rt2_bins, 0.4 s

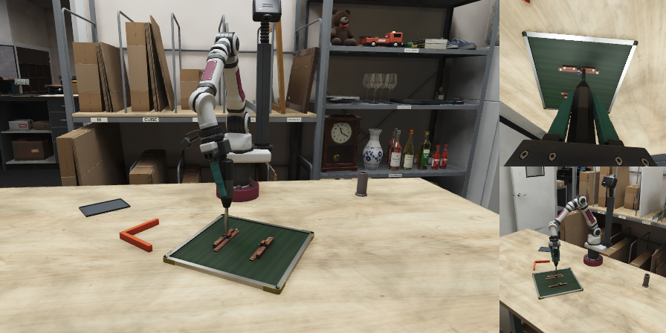R 386 -69 913, 16 25 -95, -84 54 0, 33. Camera 1264 -126 1212, -96 13 -25, 13 99 2

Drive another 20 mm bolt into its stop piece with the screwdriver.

0 128 128 127 128 128 128 251
